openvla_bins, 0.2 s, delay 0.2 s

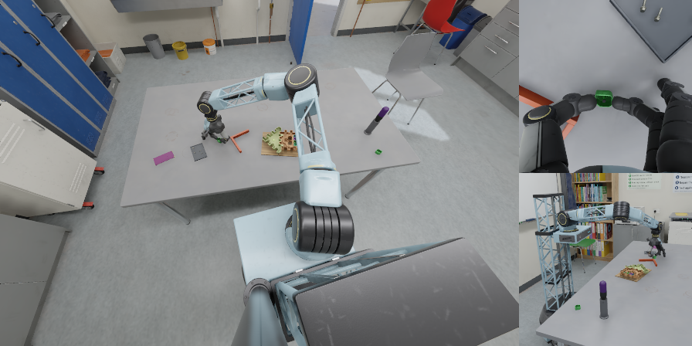R -255 -209 1102, 0 48 88, -89 -40 22, 23, tips 0 -26 158, 30 96 175, 0 20 160, -30 96 175. Base. Camera 881, 0 -48 -88

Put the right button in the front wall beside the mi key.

133 124 124 127 125 124 13 128 128 128 128 128 128 128 128 128 128 128 128 128 128 128
